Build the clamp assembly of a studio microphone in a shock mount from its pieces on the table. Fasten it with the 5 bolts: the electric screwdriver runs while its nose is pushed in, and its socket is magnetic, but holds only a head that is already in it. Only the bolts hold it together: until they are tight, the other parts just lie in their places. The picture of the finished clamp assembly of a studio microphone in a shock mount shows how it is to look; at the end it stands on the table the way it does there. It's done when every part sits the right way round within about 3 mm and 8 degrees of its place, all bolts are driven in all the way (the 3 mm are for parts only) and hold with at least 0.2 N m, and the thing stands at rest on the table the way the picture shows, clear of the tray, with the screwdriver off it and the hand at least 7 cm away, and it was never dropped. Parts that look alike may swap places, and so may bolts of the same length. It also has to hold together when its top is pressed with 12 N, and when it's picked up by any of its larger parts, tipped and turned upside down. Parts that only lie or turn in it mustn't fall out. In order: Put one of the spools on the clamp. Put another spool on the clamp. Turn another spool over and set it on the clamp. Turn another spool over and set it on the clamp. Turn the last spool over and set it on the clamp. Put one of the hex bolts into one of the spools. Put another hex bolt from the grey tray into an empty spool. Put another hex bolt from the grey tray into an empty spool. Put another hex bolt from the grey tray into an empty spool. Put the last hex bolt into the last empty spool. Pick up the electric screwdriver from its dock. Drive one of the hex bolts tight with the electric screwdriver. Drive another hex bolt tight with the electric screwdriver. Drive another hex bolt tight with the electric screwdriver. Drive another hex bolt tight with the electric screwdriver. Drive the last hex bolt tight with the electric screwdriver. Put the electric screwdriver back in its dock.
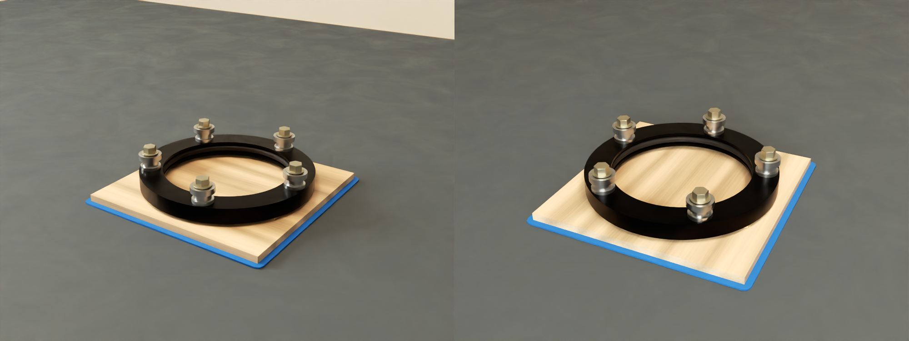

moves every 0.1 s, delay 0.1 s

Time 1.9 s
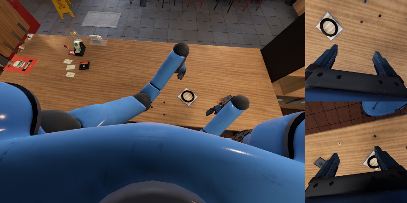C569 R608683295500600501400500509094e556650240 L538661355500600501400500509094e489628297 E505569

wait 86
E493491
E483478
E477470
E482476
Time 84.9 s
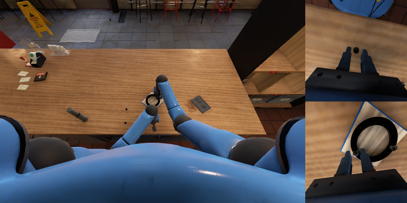C562 R517701363491600500400491500026e546641286 L502708312500600500400500500028e453652249 E500562

R508479481500500525500 L500505500
R508481479500500527500 L500503500500500500481
R507484478499500528500
R507487478499500528496
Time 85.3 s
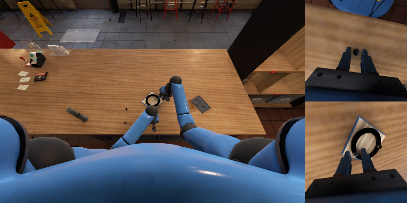C562 R520692356455590500410455500029e555647275 L502710312500600500400500500027e452652249 E500562

R507488478500500528500
R508488478500500528500
R509489478500500528506
R509489478500500528500
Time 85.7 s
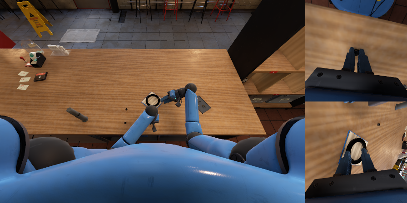C562 R523687346423564500436423500025e560650266 L502710312500600500400500500014e453652249 E500562

R509488478500500528500
R509488477500500527500
R509488477500500525500
R508489478500500522500
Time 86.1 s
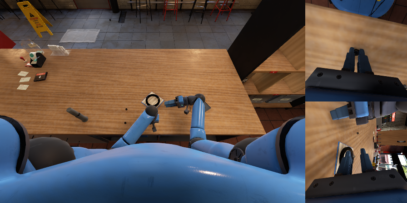C562 R527682336404527501473404500025e562651260 L502710312500600500400500500014e452652249 E500562

R507490480500499518500
R505492484500499513500
R504494489499500509500
R502496493499500505500
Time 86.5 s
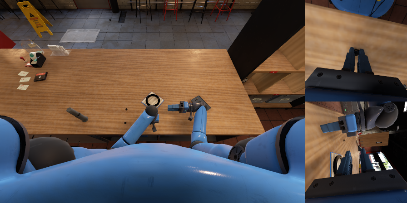C562 R530678328400503500497400499025e562651257 L502710312500600500400500500014e452652249 E500562

hold
hold
hold
hold
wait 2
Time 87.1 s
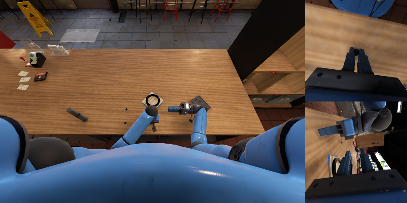C562 R531677327400500500500400500025e562651257 L502710312500600500400500500014e452652249 E500562

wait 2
R498500500 L500497500
R493500500 L500492499500500497500
R485499500 L499487500500500492500
R476499499 L498482503500500485500
R469500499 L498480505500500479500
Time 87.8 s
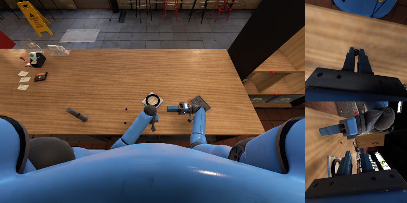C562 R526677327400500500500400500025e560652255 L502706312509600500400509500014e450652246 E500562

R466500499 L497479507500500474500
R468499500 L496480508500500472500
R473500500 L497482508500500472500
R481500500 L497483509500500473500
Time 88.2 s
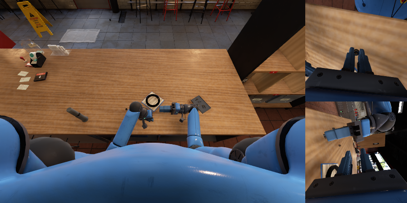C562 R512677327400500500500400500025e558652252 L501697315547588500412547500014e448652240 E500562

R488499500 L497483509500500473500
R493499501 L497483509500500472500
R497500500 L497484509500500472500
L497483510500500472500
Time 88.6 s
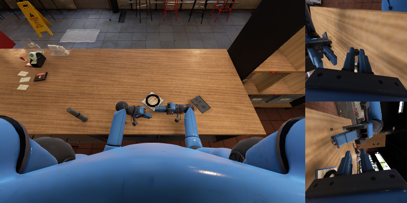C562 R507677327400500500500400500025e558652252 L499690319579562500438579500014e449652241 E500562

R500500500 L498482511500500472500
L499482511500500473500
L500483511500500474500
L503483510500500477500
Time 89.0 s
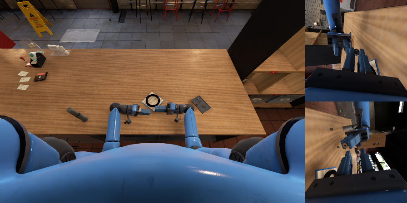C562 R507677327400500500500400500025e558652252 L498682324597524500476597501014e449652248 E500562

L508486509500500482500
L511491506500500488500
L512496502500500494500
L509499500
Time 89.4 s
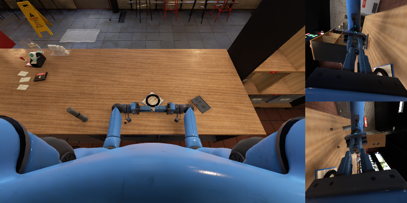C562 R507677327400500500500400500025e558652252 L501677327600500499500600501014e449652252 E500562

L505499499
hold
hold
hold
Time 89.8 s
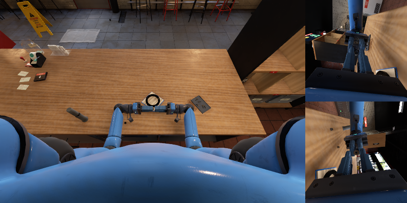C562 R507677327400500500500400500025e558652252 L503677327600500499500600501014e449652252 E500562

hold
hold
L500500500
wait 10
R499500500
R497500500
R496500500
R494500500
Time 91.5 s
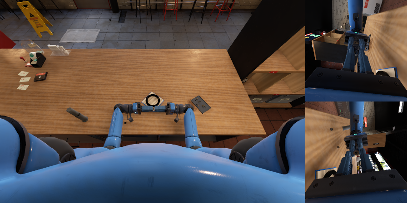C562 R506677327400500500500400500025e558652252 L503677327600500499500600501014e449652252 E500562

R494500499
R496500499
R498500500
hold
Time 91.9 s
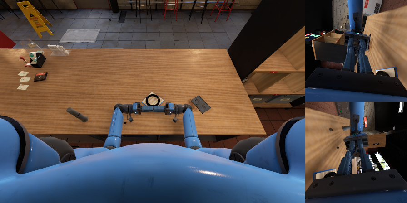C562 R504677327400500500500400500025e557652252 L503677327600500499500600501014e449652252 E500562

hold
R500499500500500500485
hold
hold
hold
